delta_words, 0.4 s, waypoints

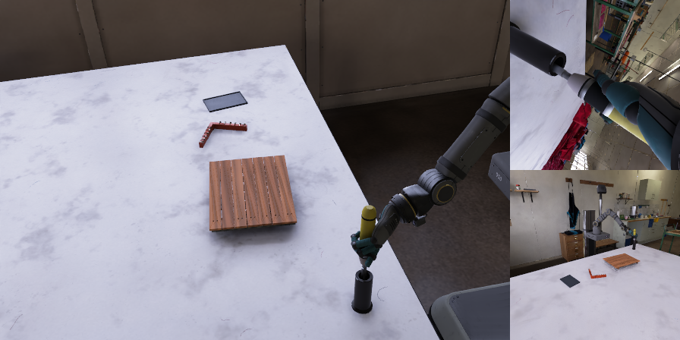R 151 862 899, -86 42 29, -31 3 -95, 0, tips 53 82 65, 19 49 80, 4 39 72. Base. Camera 1802, -4 59 80, 100 6 0

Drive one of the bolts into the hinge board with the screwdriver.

R right 1 up 70 away 5 tipaway 0t501498501i499495494m500498492 B500500500
